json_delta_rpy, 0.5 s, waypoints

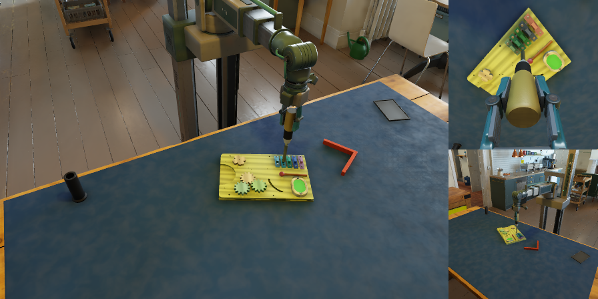R 659 -45 217, 1 0 -100, 94 34 0, 34. Base. Camera 1320 -602 872, -66 33 -67, 45 90 0

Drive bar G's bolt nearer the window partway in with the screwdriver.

{"arm": {"position": {"x": 0.8, "y": 3.2, "z": -16.3}, "rotation": {"roll": 0.3, "pitch": 0.7, "yaw": 0.0}, "grip": 0.25}, "base": {"forward": 0.0, "left": 0.2, "turn_left": 0.0}}
